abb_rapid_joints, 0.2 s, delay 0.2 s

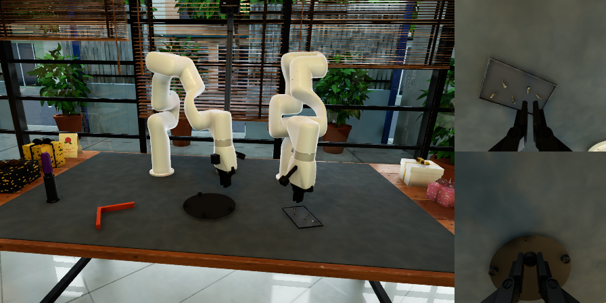R joints 70 8 -17 135 7 35 -87, 330 35 90, 2 7 -100, 71 70 6, 19. L joints -25 -4 26 148 6 39 -52, 422 319 82, -4 -3 -100, -74 -67 5, 8. Camera 1378 137 528, -95 -9 -29, -10 100 2
T_ROB_R: MoveAbsJ [70.3,7.5,-17.2,134.6,6.7,34.6,-86.6], vmax, fine, tool0;
T_ROB_R: g_MoveTo 19.4;
T_ROB_L: MoveAbsJ [-25.0,-4.1,26.2,147.8,5.9,38.6,-51.5], vmax, fine, tool0;
T_ROB_L: g_MoveTo 7.7;

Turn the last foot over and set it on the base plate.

T_ROB_R: MoveAbsJ [74.4,12.8,-19.9,132.7,7.8,35.6,-91.2], vmax, fine, tool0;
T_ROB_R: g_MoveTo 0.0;
T_ROB_L: MoveAbsJ [-25.6,-0.4,26.7,151.0,-2.2,30.9,-47.6], vmax, fine, tool0;
T_ROB_L: g_MoveTo 8.9;
